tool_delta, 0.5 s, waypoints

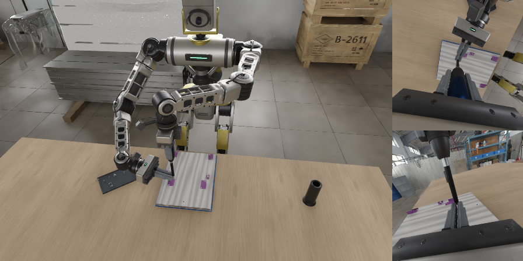R -122 757 645, 94 13 -30, -30 0 -95, 3. L -110 622 641, 0 100 0, 13 0 99, 31. Base. Camera 1590, -2 63 77, 100 3 0

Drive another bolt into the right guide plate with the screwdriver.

R502499500500501500502 L499501497500500500470 B500500500
